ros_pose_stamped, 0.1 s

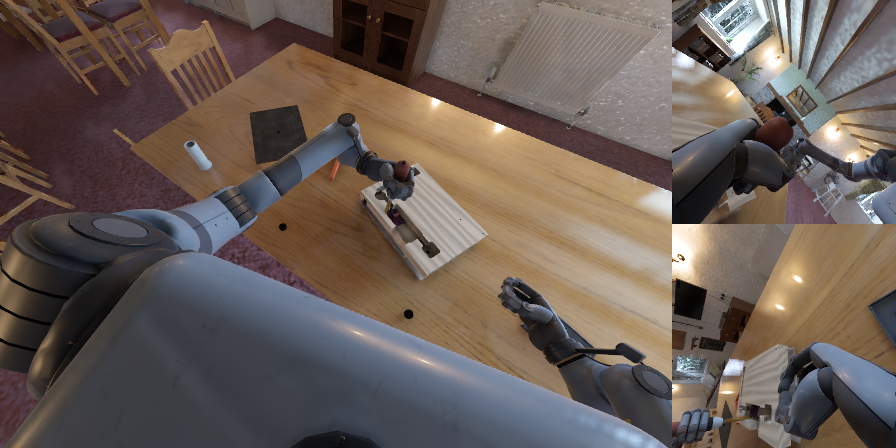R 359 -287 121, 36 93 1, 77 -29 -57, 0, tips 18 39 107, 24 50 109, 6 43 72, -13 41 64. L 434 -16 217, -91 -42 4, -42 91 -3, 0, tips 38 -59 105, 24 -37 71, 6 -35 70, -12 -32 65. Base. Head 21 62. Camera 110 23 648, 44 17 -88, 36 -93 0
right_pose: {position: {x: 0.3592, y: -0.2872, z: 0.1208}, orientation: {x: -0.673, y: -0.209, z: -0.439, w: 0.558}}
right_gripper: {position: 0.0000}
right_thumb: {thumb_x: 0.0176, thumb_y: 0.0392, thumb_z: 0.1074}
right_index: {index_x: 0.0242, index_y: 0.0500, index_z: 0.1087}
right_middle: {middle_x: 0.0056, middle_y: 0.0435, middle_z: 0.0724}
right_ring: {ring_x: -0.0132, ring_y: 0.0406, ring_z: 0.0642}
left_pose: {position: {x: 0.4339, y: -0.0157, z: 0.2165}, orientation: {x: 0.138, y: -0.679, z: 0.167, w: 0.701}}
left_gripper: {position: 0.0000}
left_thumb: {thumb_x: 0.0383, thumb_y: -0.0590, thumb_z: 0.1046}
left_index: {index_x: 0.0240, index_y: -0.0365, index_z: 0.0709}
left_middle: {middle_x: 0.0056, middle_y: -0.0355, middle_z: 0.0699}
left_ring: {ring_x: -0.0124, ring_y: -0.0317, ring_z: 0.0653}
base: {forward: 0.0000, left: 0.0000, turn_left: 0.000}
head: {pan: 0.366, tilt: 1.086}

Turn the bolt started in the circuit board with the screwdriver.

right_pose: {position: {x: 0.3589, y: -0.2869, z: 0.1212}, orientation: {x: -0.673, y: -0.209, z: -0.439, w: 0.558}}
right_thumb: {thumb_x: 0.0178, thumb_y: 0.0396, thumb_z: 0.1072}
right_index: {index_x: 0.0242, index_y: 0.0496, index_z: 0.1084}
right_middle: {middle_x: 0.0056, middle_y: 0.0435, middle_z: 0.0718}
right_ring: {ring_x: -0.0132, ring_y: 0.0406, ring_z: 0.0643}
left_pose: {position: {x: 0.4338, y: -0.0154, z: 0.2169}, orientation: {x: 0.141, y: -0.682, z: 0.166, w: 0.698}}
left_thumb: {thumb_x: 0.0365, thumb_y: -0.0644, thumb_z: 0.1019}
left_index: {index_x: 0.0240, index_y: -0.0436, index_z: 0.0559}
left_middle: {middle_x: 0.0066, middle_y: -0.0454, middle_z: 0.0579}
left_ring: {ring_x: -0.0124, ring_y: -0.0427, ring_z: 0.0513}
